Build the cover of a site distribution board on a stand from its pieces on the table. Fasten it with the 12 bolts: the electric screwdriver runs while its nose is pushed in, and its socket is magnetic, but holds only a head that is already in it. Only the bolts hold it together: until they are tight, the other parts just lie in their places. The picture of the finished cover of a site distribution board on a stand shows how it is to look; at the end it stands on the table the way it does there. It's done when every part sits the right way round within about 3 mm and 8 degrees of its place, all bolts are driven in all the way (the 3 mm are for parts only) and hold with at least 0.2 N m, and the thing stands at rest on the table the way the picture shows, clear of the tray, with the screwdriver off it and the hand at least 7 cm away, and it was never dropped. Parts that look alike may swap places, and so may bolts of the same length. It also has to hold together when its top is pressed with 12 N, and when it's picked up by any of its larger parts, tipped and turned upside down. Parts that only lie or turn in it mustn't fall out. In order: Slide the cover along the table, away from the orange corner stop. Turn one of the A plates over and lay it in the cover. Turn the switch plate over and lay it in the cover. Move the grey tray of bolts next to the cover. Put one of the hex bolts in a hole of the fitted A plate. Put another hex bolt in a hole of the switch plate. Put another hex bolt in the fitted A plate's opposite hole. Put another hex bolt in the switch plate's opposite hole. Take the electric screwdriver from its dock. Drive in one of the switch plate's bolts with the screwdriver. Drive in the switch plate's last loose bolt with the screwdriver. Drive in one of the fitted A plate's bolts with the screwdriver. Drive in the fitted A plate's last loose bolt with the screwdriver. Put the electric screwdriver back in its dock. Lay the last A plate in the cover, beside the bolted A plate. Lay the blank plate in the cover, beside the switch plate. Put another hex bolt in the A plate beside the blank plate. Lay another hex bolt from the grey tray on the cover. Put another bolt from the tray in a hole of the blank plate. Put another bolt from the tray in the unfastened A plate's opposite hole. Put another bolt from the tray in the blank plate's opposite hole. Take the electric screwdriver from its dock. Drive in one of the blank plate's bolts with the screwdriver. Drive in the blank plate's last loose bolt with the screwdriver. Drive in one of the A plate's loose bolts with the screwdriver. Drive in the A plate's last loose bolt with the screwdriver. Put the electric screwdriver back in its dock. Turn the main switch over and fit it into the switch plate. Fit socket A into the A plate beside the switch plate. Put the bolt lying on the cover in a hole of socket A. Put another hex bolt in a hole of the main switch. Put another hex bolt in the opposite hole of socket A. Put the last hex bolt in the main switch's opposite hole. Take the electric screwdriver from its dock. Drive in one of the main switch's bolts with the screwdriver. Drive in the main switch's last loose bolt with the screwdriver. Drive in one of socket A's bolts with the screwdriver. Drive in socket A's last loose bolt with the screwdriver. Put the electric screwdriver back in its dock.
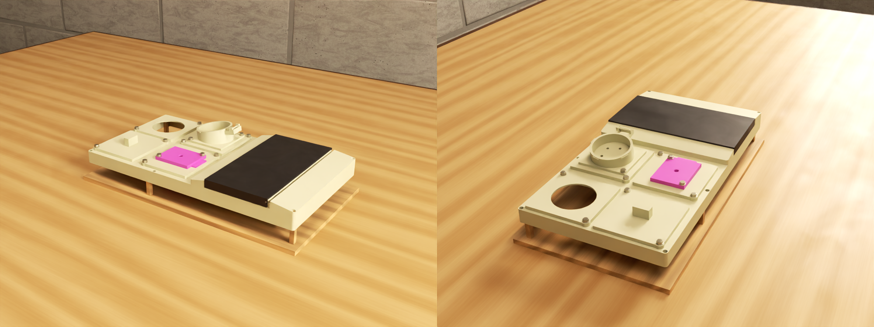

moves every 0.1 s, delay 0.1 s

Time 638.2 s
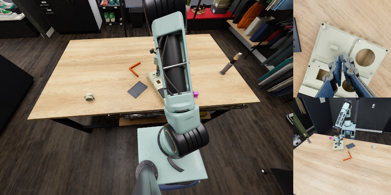C560 R525650393500600499547501588006e511524326

R500499500
R500499499
hold
hold
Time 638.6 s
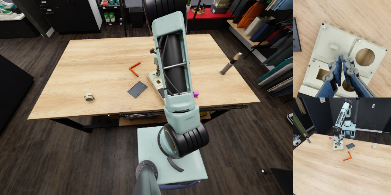C560 R526650393500600499547501588006e511524326

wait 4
R499501500
R499502500
R500503500
R500500500
hold
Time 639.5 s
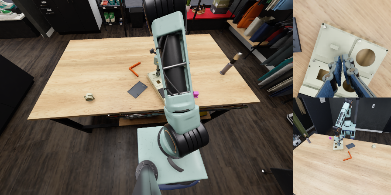C560 R525650393501600499547501588006e511524326

hold
hold
hold
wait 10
R500500500500500500514
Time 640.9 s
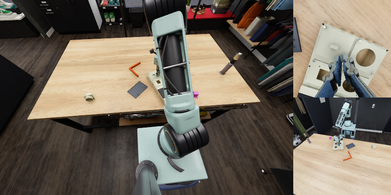C560 R525650393500600499547501588006e511524326

R500500500500500500505
hold
hold
R500498500500500500508
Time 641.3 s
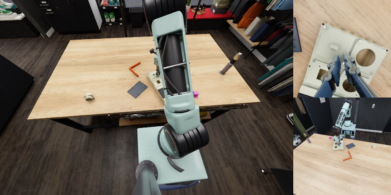C560 R525650393500600499547501588011e511524326

R500493500
R500488499500500500515
R500487499
R500490500
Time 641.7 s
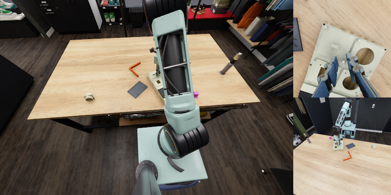C560 R525647393500600499547501588028e511522325

hold
hold
hold
hold
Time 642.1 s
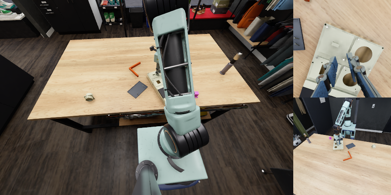C560 R525644393501600499547501588026e512521323

hold
hold
hold
hold
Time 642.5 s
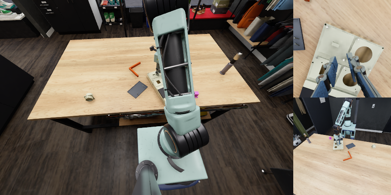C560 R525644393501600499547501588026e512521323

hold
hold
hold
hold
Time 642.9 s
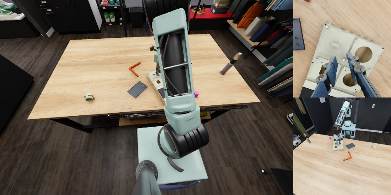C560 R525644393501600499547501588026e512521323

hold
hold
hold
hold
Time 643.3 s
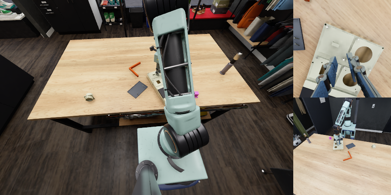C560 R525644393500600499547501588026e512521323

hold
hold
hold
hold
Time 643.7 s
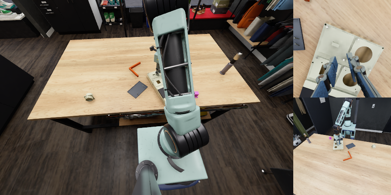C560 R525644393500600499547501588026e512521323

hold
hold
hold
hold
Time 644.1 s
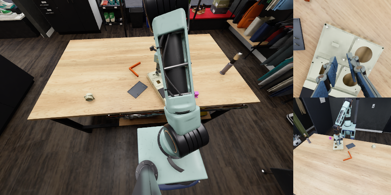C560 R525644393500600499547501588026e512521323

hold
hold
hold
hold
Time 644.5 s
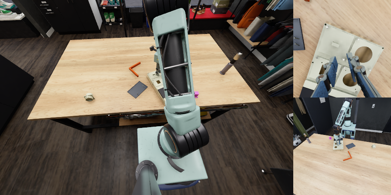C560 R525644393500600499547501588026e512521323

hold
hold
hold
hold
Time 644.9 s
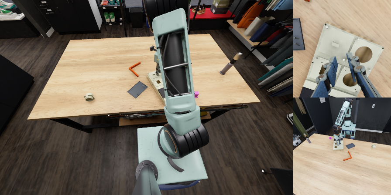C560 R525644393501600499547501588026e512521323

hold
hold
hold
hold
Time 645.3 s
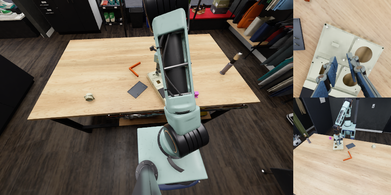C560 R525644393500600499547501588026e512521323

hold
hold
hold
hold
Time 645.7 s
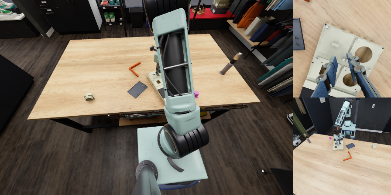C560 R525644393500600499547501588026e512521323

hold
hold
hold
hold
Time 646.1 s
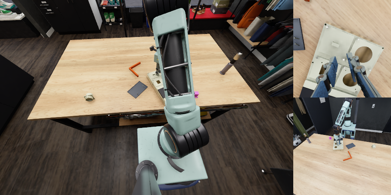C560 R525644393500600499547501588026e512521323

hold
hold
hold
hold
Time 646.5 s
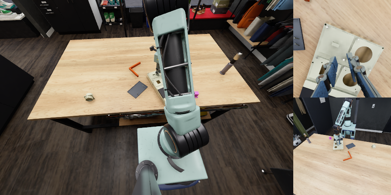C560 R525644393501600499547501588026e512521323

hold
hold
hold
hold
